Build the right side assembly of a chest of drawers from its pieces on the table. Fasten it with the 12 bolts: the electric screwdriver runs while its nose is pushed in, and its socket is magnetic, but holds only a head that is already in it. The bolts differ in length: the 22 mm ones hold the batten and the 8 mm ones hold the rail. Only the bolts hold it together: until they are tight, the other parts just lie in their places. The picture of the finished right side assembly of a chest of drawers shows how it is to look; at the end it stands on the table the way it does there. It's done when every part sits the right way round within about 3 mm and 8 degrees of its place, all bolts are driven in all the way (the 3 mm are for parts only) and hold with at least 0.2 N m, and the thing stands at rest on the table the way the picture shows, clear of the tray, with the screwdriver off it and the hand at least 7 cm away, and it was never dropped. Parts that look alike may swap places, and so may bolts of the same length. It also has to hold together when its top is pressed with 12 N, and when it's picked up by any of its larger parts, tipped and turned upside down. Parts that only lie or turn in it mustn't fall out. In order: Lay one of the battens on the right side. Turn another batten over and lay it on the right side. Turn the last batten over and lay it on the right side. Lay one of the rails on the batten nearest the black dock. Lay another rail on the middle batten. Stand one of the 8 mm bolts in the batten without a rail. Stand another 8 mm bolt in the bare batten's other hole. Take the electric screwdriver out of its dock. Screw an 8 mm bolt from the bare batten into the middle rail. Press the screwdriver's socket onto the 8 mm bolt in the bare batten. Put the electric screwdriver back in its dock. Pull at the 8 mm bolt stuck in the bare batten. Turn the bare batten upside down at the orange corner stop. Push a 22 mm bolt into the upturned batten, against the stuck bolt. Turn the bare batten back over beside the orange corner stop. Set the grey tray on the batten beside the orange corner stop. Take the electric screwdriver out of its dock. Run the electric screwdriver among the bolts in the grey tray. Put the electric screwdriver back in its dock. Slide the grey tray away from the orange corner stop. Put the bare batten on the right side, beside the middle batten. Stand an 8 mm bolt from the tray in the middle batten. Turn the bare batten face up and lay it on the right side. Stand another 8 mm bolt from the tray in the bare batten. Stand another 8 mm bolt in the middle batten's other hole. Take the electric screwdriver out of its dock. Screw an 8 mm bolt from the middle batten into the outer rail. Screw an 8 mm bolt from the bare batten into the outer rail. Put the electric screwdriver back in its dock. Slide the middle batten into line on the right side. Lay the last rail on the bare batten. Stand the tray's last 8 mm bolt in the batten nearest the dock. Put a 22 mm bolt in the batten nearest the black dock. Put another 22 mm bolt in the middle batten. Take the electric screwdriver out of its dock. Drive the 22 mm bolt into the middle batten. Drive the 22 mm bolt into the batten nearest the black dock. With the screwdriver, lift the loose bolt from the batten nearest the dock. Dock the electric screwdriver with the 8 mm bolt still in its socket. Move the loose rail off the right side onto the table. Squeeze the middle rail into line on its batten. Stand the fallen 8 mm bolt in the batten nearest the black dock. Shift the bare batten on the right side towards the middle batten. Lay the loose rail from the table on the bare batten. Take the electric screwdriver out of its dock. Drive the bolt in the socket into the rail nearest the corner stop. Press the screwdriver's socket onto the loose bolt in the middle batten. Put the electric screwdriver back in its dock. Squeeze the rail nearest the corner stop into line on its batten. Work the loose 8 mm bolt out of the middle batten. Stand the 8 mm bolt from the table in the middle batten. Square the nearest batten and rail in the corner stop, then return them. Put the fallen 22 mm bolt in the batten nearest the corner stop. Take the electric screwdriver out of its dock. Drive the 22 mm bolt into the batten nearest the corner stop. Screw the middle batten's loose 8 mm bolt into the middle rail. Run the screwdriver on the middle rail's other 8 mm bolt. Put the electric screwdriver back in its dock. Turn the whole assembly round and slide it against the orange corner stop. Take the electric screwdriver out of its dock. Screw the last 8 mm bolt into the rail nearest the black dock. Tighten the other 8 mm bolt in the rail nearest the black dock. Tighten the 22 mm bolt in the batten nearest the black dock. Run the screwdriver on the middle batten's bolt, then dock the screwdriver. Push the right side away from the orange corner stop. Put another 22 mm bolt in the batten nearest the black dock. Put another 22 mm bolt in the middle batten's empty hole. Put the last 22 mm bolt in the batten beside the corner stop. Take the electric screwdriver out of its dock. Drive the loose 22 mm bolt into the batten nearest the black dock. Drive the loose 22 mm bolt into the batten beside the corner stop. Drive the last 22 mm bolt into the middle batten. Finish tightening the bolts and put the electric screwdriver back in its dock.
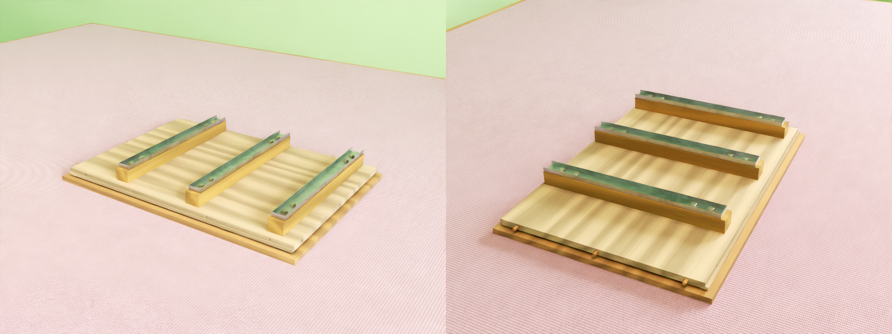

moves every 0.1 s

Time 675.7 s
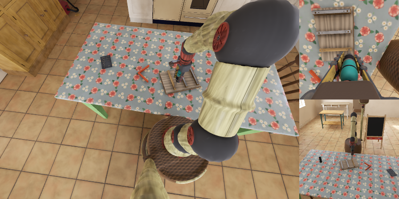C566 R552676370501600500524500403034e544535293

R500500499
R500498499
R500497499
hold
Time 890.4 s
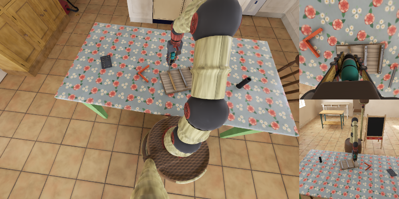C566 R542677409502600502597497524034e541547322

hold
hold
hold
R500498498500501500500
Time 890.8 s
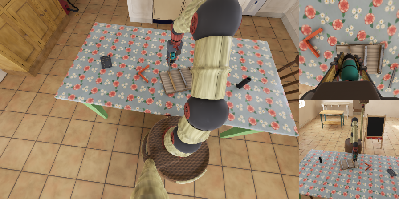C566 R542677409502600502597497524034e541547322

R500498498500504500500
R500498498500508500500
R500499499500512499500
R499499499500517499500
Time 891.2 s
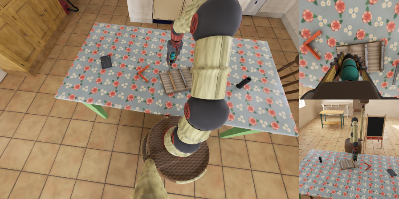C566 R542677409503600502599497513034e541547322

R499499499500521500500
R500499499500524500500
R500499499500524500500
R500499499500524500500
